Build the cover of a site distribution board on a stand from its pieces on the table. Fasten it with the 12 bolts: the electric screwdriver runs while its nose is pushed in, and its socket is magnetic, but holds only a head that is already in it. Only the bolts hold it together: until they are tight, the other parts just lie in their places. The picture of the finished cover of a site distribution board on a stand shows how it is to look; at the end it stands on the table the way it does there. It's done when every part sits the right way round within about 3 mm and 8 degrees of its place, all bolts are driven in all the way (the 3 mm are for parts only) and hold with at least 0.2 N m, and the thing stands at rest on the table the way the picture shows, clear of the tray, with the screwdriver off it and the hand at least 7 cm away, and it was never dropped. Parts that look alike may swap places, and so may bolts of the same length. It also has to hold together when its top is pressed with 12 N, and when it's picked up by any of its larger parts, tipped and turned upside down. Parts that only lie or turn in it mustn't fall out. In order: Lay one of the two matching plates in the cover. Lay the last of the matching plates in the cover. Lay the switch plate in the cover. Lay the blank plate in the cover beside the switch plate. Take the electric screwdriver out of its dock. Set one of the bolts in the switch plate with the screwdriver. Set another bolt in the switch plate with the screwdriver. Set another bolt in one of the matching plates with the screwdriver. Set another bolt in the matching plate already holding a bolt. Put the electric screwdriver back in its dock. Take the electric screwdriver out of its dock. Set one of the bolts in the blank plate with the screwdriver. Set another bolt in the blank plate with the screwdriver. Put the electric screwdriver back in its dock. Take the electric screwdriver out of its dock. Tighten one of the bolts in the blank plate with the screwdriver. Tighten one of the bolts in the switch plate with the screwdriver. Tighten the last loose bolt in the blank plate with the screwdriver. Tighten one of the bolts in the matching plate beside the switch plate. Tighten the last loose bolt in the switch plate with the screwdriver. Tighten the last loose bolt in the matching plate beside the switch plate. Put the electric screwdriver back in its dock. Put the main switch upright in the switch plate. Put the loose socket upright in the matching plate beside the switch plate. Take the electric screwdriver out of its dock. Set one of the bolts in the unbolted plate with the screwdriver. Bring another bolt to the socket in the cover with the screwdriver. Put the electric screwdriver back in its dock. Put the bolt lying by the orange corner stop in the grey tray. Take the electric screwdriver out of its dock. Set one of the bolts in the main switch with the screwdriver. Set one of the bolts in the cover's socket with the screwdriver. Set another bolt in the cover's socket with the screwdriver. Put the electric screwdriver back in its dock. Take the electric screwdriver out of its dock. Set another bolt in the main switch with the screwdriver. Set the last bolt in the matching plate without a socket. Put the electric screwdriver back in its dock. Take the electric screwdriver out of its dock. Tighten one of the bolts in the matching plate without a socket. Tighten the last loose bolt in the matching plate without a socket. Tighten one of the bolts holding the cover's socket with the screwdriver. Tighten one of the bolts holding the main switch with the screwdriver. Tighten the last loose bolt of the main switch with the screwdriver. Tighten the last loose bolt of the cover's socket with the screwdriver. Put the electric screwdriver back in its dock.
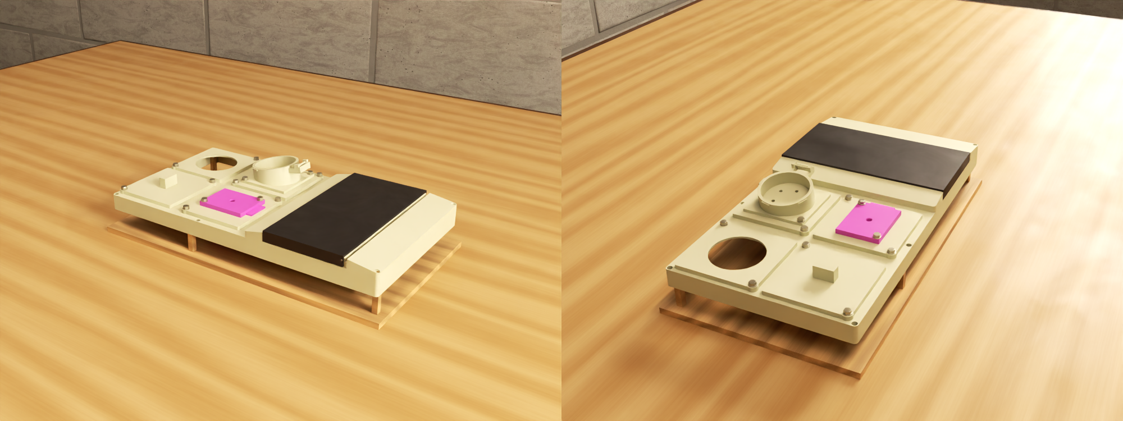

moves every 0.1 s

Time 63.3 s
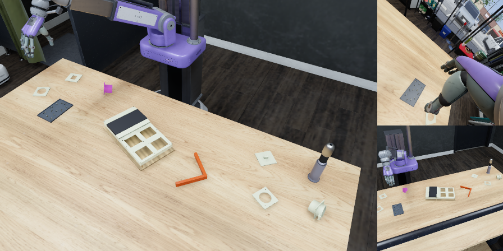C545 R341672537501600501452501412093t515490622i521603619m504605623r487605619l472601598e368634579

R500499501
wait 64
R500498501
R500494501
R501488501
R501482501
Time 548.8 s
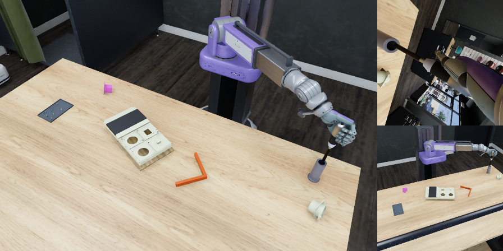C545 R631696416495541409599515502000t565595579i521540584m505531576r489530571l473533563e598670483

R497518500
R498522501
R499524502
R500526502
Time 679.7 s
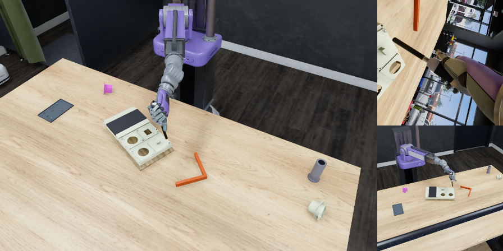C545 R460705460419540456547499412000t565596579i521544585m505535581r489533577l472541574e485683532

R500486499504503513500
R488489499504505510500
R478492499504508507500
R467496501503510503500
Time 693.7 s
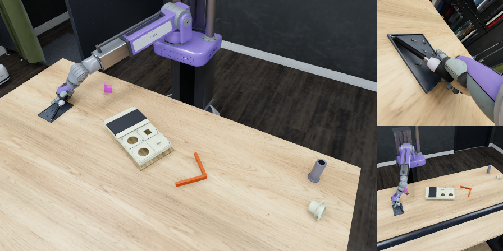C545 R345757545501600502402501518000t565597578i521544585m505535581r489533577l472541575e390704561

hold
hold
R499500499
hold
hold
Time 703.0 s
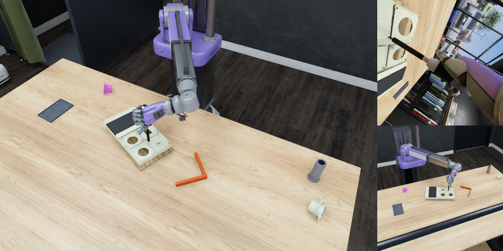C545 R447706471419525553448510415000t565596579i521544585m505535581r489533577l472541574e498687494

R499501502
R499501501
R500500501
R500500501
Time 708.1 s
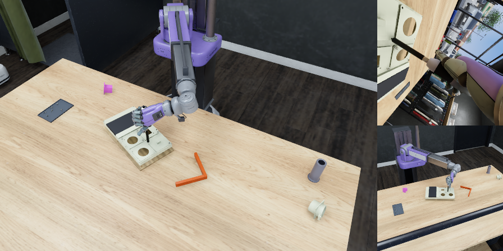C545 R446709472419526553448510415000t565596579i521544585m505535581r489533577l472541574e497689495

R500497502
hold
hold
hold
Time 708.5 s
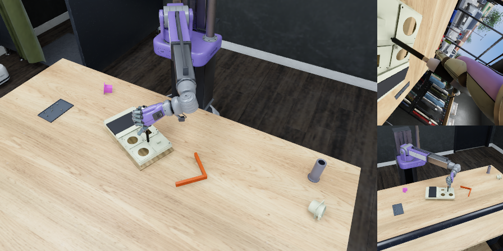C545 R446709472419525553448510415000t565596579i521544585m505535581r489533577l472541574e498689495

R500499501
hold
hold
hold
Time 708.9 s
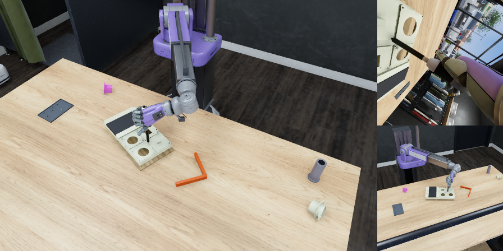C545 R446709472419525553448510416000t565596579i521544585m505535581r489533577l472541574e498689495

hold
hold
hold
hold
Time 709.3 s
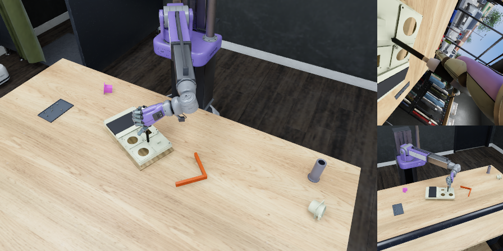C545 R446709472419525553448510416000t565596579i521544585m505535581r489533577l472541574e498689495

hold
hold
R499499501
hold
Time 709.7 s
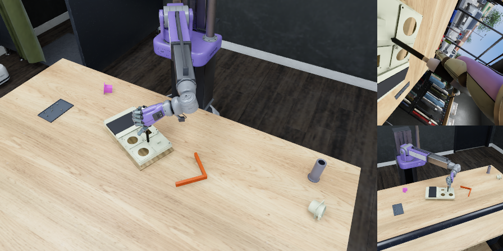C545 R446709472419525553448510415000t565596579i521544585m505535581r489533577l472541574e498689495

hold
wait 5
R500498502
R500497502
R500497501
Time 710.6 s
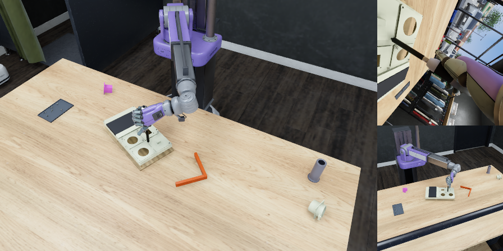C545 R446709472419525553448510415000t565596579i521544585m505535581r489533577l472541574e498689495

hold
hold
R500499501
hold
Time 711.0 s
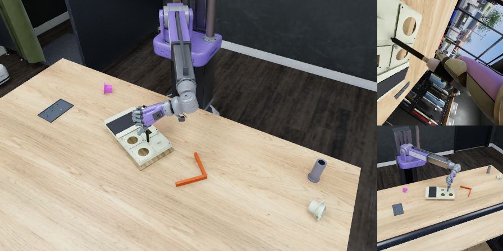C545 R446709472419525553448510416000t565596579i521544585m505535581r489533577l472541574e498689495

R499499501
R499499501
hold
R500499501
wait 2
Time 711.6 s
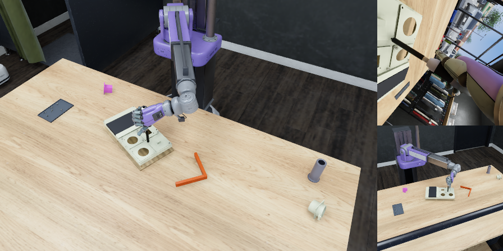C545 R446709472419525553448510415000t565596579i521544585m505535581r489533577l472541574e498689495

hold
hold
R500498501
R500497501
R500497502
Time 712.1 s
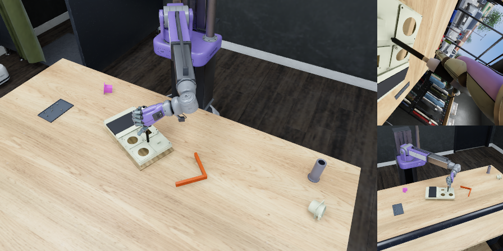C545 R446709472419525553448510416000t565596579i521544585m505535581r489533577l472541574e498689495

hold
R499498502
R499499502
hold
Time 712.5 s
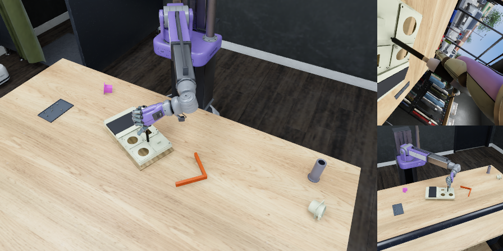C545 R446709472419525553448510415000t565596579i521544585m505535581r489533577l472541574e498689495

R500499501
R500499501
R500499502
R500499502
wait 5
R499500502
R498502502
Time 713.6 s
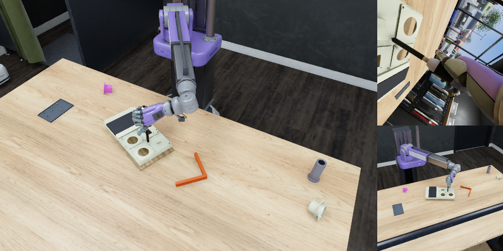C545 R446709472419525553447510415000t565596579i521544585m505535581r489533577l472541574e498689495

R498503502
R498503502
hold
R499502501
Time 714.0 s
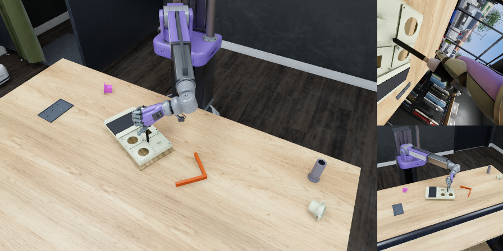C545 R446710473419526553448510415000t565596579i521544585m505535581r489533577l472541574e497690496

hold
Rm500499494
hold
hold
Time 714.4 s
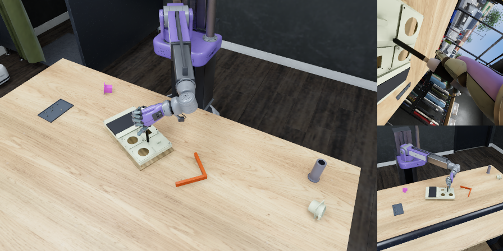C545 R446710473419527553448510415000t565596579i521544585m505535581r489533577l472541574e497690495

hold
hold
hold
hold
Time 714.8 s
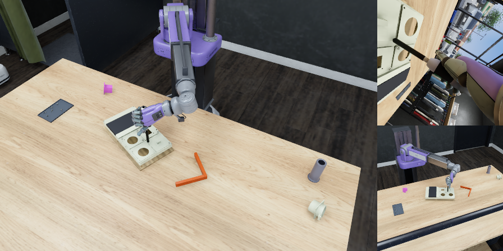C545 R446710473419526553448510415000t565596579i521544585m505535581r489533577l472541574e497690495

hold
hold
hold
hold
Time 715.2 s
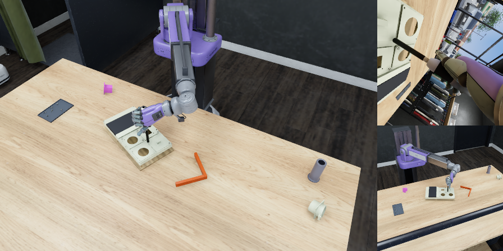C545 R446710473419526553448510415000t565596579i521544585m505535581r489533577l472541574e497690495

R499500501
R500499501
R500498501
R500498501
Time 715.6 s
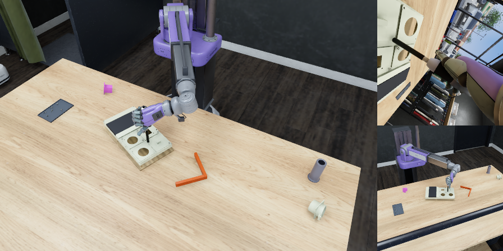C545 R446710473419526553448510415000t565596579i521544585m505535581r489533577l472541574e497690495

hold
hold
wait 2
R500500501
R500500500
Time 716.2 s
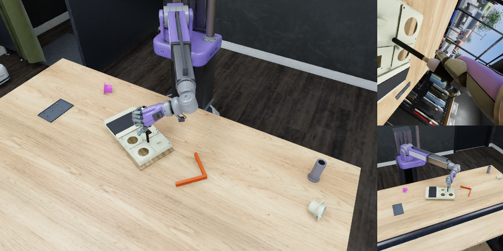C545 R446710472419526553447510415000t565596579i521544585m505535581r489533577l472541574e497690495

hold
R500499501
R496500502499500496500
R491502504497500491500
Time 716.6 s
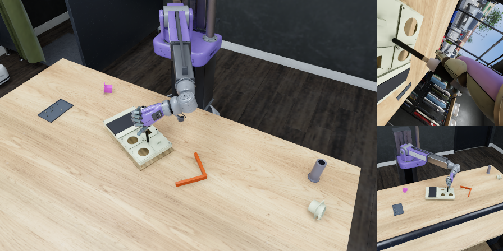C545 R445710473420529553448511415000t565596579i521544585m505535581r489533577l472541574e497689495

R486504506495500487500
R484505507495500485500
R483507507495500484500
R483508506494500484500
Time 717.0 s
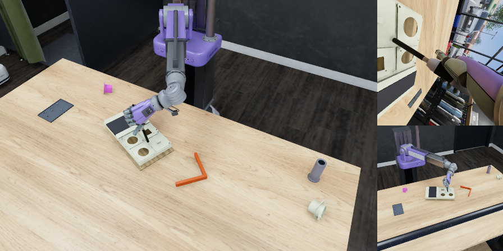C545 R438714475429549551450516415000t565596579i521544585m505535581r489533577l472541574e487683499

R486508506495500486500
R489506505496500489500
R493503503497500494500
hold
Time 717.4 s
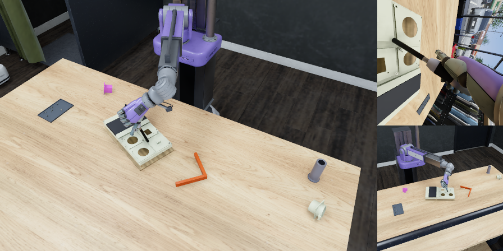C545 R435717476436560548452518414000t565596579i521544585m505535581r489533577l472541574e479680503

R499498501500500499500
R500497501
R500496501
hold
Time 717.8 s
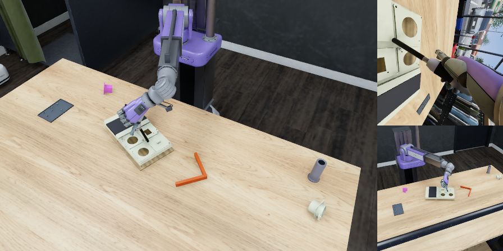C545 R435716476436560548452518414000t565596579i521544585m505535581r489533577l472541574e478679502

hold
hold
hold
hold
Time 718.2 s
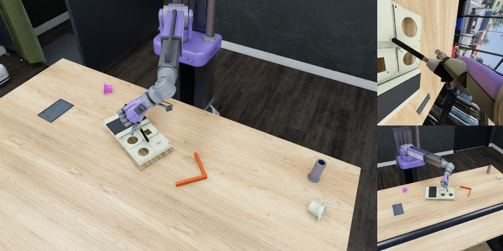C545 R435716476436560548452518414000t565596579i521544585m505535581r489533577l472541574e478679502

hold
hold
hold
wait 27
R499497502
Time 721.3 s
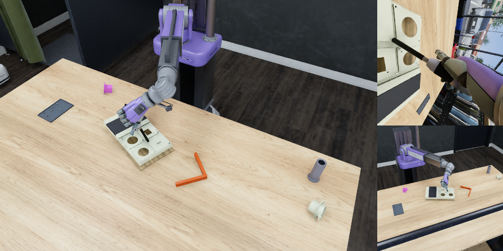C545 R435716476436560548452518414000t565596579i521544585m505535581r489533577l472541574e478679502

R499495502
R499491502
R499485502
R499477501
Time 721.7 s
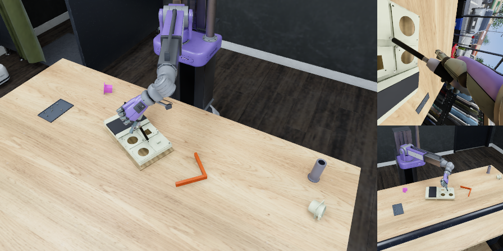C545 R434713477436560548452519414000t565596579i521544585m505535581r489533577l472541574e478677503

R500470501
R500468501
R501471501
R501477500
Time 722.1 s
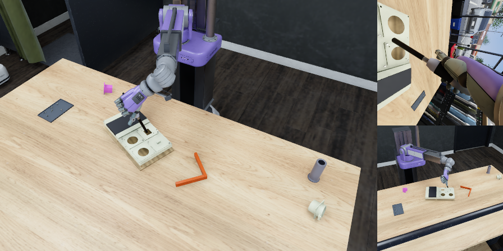C545 R435701476436560548453518414000t565596579i521544585m505535581r489533577l472541574e478666503

R501484500
R500491501
R500495502
hold
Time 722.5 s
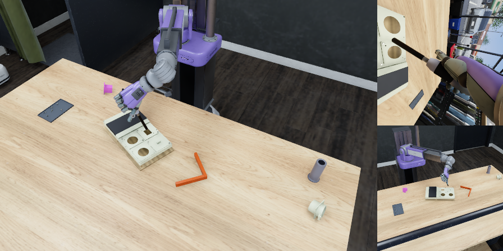C545 R435697476436560548453518414000t565596579i521544585m505535581r489533577l472541574e478663502

hold
hold
hold
B500505500
B500516500
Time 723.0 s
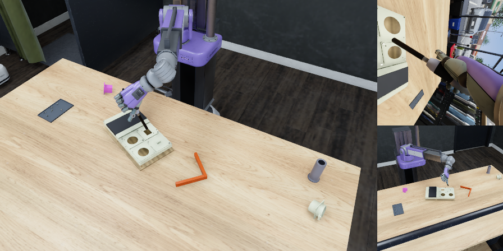C545 R436697476436560548453518414000t565596579i521544585m505535581r489533577l472541574e479663502

B500528500
B500539500
B500549500
B500556500
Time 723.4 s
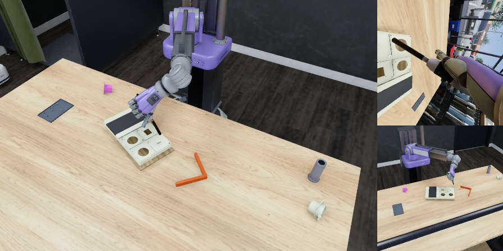C545 R452697467436560548453518414000t565596579i521544585m505535581r489533577l472541574e493663494

B501561500
B501564500
B500564500
B500562500
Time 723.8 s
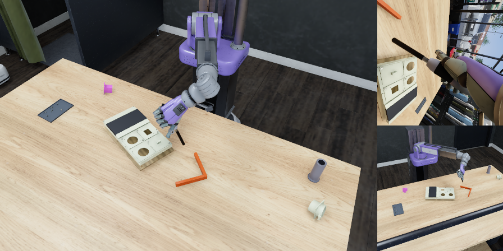C545 R476697454436560548452518414000t565596579i521544585m505535581r489533577l472541574e517663481

B500558500
B500551500
B500542500
B500531500
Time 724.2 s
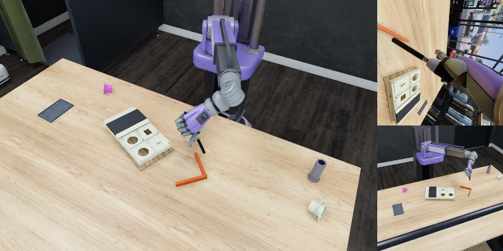C545 R494697444436560548452518414000t565596579i521544585m505535581r489533577l472541574e536663471

B500520500
hold
hold
hold
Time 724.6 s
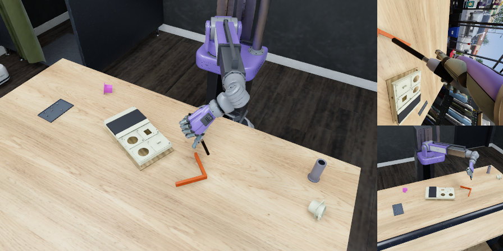C545 R497697443436560548452518414000t565596579i521544585m505535581r489533577l472541574e541663469

hold
hold
hold
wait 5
R499497501
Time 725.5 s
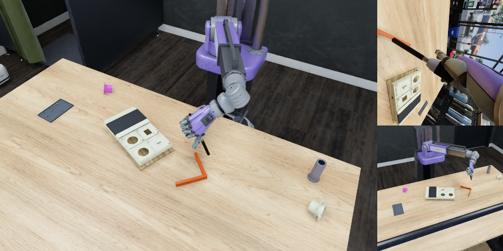C545 R497697442436560548452518414000t565596579i521544585m505535581r489533577l472541574e541663468

R499495501
R500492501500500501500
R502490501501500503500
R505488500502500505500
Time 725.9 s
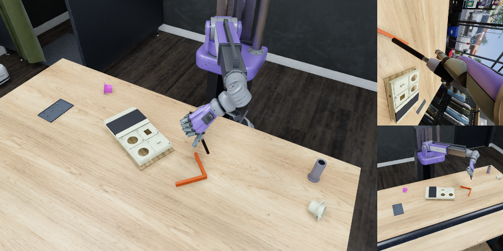C545 R498694442434557549452518414000t565596579i521544585m505535581r489533577l472541574e542662468

R509485498502500508500
R514484497503500512500
R519486496505500515500
R524488494505499515500
